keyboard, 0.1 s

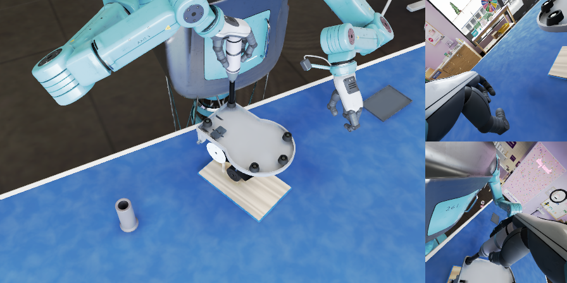R 46 634 758, 3 100 5, 90 -5 43, 26, tips 6 28 123, 25 68 125, 7 71 125. L 342 837 740, 0 100 0, -44 0 90, 21, tips 17 -22 106, 17 -72 108, 7 -43 74. Base. Camera 980, 0 78 63, 100 0 0

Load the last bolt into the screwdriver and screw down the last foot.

R> x15 L> x1
